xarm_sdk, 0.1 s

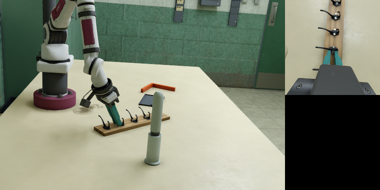R 257 -232 787, 35 32 -88, 59 -81 -6, 11. Camera 238 -1351 1252, 9 95 -31, 99 -7 8
arm.set_servo_cartesian([257.4, -231.7, 787.2, -176.3, -27.9, 34.5])
arm.set_gripper_position(117)

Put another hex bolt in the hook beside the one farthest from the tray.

arm.set_servo_cartesian([257.6, -231.6, 787.0, -176.3, -27.8, 34.4])
